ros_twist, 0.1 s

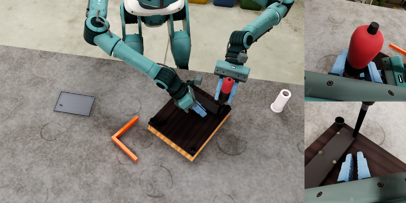R 606 107 830, 31 66 -68, 93 -6 36, 11. L 632 157 953, 78 -37 -51, -43 -90 -1, 34. Base. Camera 1181 -144 1830, -54 6 -84, 10 100 0

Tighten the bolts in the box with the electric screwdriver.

right_twist: {linear: {x: 0.000, y: 0.000, z: 0.000}, angular: {x: 0.00, y: 0.00, z: 0.00}}
right_gripper: {position: 0.011}
left_twist: {linear: {x: 0.005, y: 0.001, z: 0.041}, angular: {x: 0.00, y: 0.00, z: 0.00}}
left_gripper: {position: 0.010}
cmd_vel: {linear: {x: 0.000, y: 0.000}, angular: {z: 0.00}}
